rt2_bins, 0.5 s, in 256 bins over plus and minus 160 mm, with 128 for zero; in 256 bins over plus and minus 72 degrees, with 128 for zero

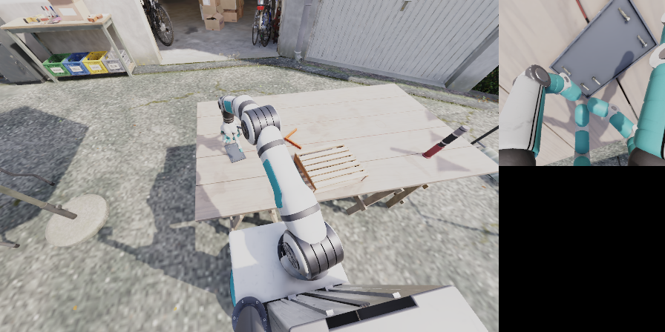R 744 149 830, -1 -1 -100, -6 100 -1, 14, tips 0 -15 133, 113 -37 129, 8 12 133, -8 12 133, -113 -37 129. Base. Head -11 55. Camera 15 175 1573, 57 -11 -82, -18 -98 0

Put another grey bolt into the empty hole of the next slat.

0 136 140 115 128 128 141 233 128 128 128 128 128 128 128 128 128 128 128 128 128 128 128 128 128 128 128 128
